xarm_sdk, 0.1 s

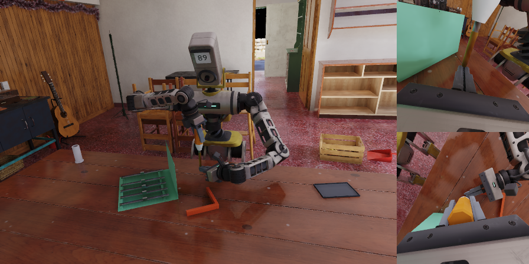R 375 16 986, -18 18 -97, 70 72 1, 33. L 387 22 839, -51 -83 -24, -85 52 0, 2. Base. Camera 1347 304 1417, -89 -27 -37, -26 96 -6
right.set_servo_cartesian([375.4, 15.9, 986.4, 179.7, -15.1, 135.9])
right.set_gripper_position(251)
left.set_servo_cartesian([386.5, 22.2, 838.9, 179.7, -76.2, -121.3])
left.set_gripper_position(13)
base.move(0.0, 0.0, 0.0)

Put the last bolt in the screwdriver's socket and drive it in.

right.set_servo_cartesian([375.4, 15.9, 988.3, 179.5, -15.1, 135.9])
right.set_gripper_position(174)
left.set_servo_cartesian([386.3, 22.1, 838.2, 179.6, -76.0, -121.1])
left.set_gripper_position(1)
